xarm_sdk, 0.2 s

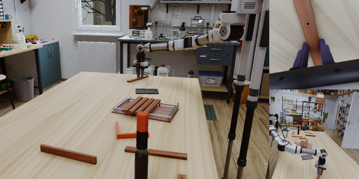R 804 -333 21, 0 1 -100, -87 49 0, 25. Base. Camera 501 1528 494, 17 -94 -29, -98 -19 1
arm.set_servo_cartesian([803.8, -333.0, 20.8, 179.9, 0.4, -119.6])
arm.set_gripper_position(197)
base.move(0.0, 0.0, 0.0)

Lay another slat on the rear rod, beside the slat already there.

arm.set_servo_cartesian([804.4, -329.5, 41.8, 179.9, 0.4, -118.6])
arm.set_gripper_position(0)
base.move(-0.2, 0.0, 0.0)
